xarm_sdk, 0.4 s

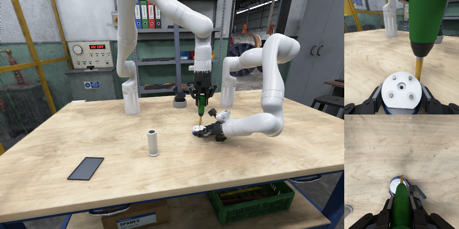R 380 30 162, 1 3 -100, 0 100 3, 29. L 404 25 18, -74 -53 -42, -58 81 0, 65. Camera 1072 -216 415, -91 13 -40, 16 99 -2
right.set_servo_cartesian([380.0, 30.1, 161.9, 178.4, 0.4, -179.9])
right.set_gripper_position(293)
left.set_servo_cartesian([404.4, 25.1, 17.8, 179.9, -65.1, -144.3])
left.set_gripper_position(649)

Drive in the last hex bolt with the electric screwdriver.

right.set_servo_cartesian([379.4, 25.8, 153.9, 180.2, 0.0, -180.0])
right.set_gripper_position(0)
left.set_servo_cartesian([405.3, 25.9, 17.1, 179.7, -65.0, -144.0])
left.set_gripper_position(594)
